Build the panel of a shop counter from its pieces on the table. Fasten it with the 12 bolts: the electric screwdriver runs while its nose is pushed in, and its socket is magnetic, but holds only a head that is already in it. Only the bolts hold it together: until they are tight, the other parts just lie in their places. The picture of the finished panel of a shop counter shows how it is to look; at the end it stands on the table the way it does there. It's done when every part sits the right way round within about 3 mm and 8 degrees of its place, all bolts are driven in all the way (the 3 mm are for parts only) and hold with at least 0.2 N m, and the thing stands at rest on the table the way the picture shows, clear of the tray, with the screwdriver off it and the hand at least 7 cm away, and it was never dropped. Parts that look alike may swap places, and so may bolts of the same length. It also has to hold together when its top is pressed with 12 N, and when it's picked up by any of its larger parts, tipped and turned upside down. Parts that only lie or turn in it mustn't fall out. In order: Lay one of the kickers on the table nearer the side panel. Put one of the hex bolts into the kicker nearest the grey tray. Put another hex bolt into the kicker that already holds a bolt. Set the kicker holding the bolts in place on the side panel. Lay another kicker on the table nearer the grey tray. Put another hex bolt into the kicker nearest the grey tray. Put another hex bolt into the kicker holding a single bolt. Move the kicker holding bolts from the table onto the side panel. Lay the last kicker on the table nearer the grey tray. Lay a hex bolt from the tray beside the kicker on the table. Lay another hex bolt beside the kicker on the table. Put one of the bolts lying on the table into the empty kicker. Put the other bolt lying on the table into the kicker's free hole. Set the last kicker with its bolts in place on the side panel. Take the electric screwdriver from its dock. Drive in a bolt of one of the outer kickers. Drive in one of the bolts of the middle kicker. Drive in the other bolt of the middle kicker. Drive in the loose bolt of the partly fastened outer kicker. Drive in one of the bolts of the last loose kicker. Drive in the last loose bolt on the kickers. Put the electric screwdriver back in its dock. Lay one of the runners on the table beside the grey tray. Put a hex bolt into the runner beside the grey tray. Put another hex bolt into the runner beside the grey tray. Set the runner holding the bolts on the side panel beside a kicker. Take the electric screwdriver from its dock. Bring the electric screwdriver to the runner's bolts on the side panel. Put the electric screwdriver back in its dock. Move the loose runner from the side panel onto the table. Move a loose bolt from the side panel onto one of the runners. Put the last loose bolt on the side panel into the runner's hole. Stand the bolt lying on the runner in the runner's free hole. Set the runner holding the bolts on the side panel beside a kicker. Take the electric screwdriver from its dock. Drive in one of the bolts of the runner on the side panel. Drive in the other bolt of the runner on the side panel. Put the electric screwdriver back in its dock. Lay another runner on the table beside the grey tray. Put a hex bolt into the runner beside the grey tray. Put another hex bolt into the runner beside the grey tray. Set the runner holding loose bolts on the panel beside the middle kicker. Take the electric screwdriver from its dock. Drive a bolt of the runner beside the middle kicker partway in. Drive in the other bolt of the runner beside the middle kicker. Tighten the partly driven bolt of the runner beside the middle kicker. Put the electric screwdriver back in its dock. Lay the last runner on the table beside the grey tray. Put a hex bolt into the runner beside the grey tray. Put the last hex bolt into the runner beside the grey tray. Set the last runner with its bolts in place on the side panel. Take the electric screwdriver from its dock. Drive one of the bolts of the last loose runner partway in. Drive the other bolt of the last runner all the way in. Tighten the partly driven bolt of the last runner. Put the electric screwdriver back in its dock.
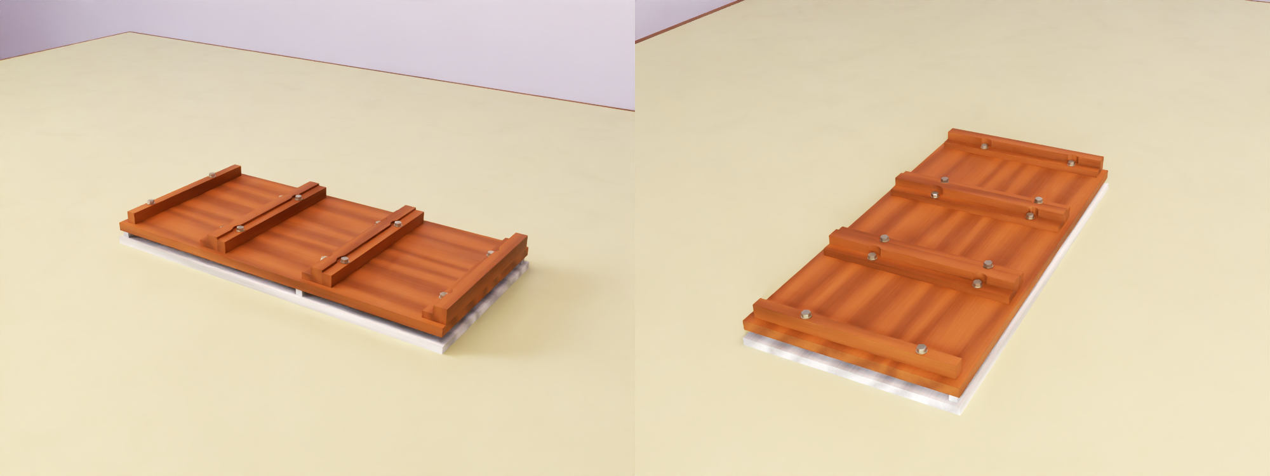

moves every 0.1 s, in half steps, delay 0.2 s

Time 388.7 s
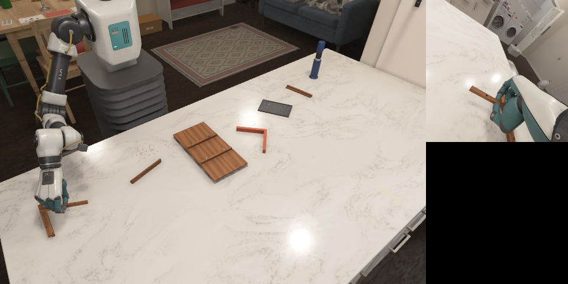C542 R378696388502599489506489401000t518536606i519555608m507544564r490543557l478541552e338675485

R478490486498538501500
R478490486500538500500
R479488488500540500500
R479488488500540500500
R479488488498540501500
